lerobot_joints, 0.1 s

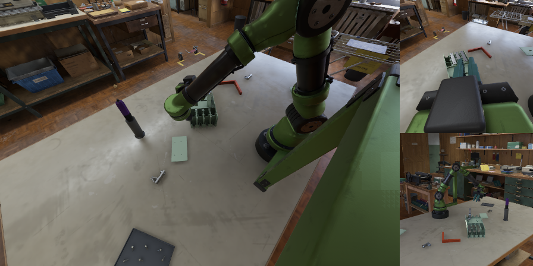R joints -46 26 5 109 -105 116 87, 363 119 227, 47 -84 -26, -82 -53 22, 13. Camera 31 449 536, 41 -41 -81, -71 -71 0
{"j1.pos": -45.5, "j2.pos": 26.0, "j3.pos": 4.7, "j4.pos": 109.0, "j5.pos": -105.4, "j6.pos": 116.4, "j7.pos": 87.0, "grip.pos": 14}

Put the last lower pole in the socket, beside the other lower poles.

{"j1.pos": -48.8, "j2.pos": 31.7, "j3.pos": 3.4, "j4.pos": 112.9, "j5.pos": -110.1, "j6.pos": 120.9, "j7.pos": 98.5, "grip.pos": 14}
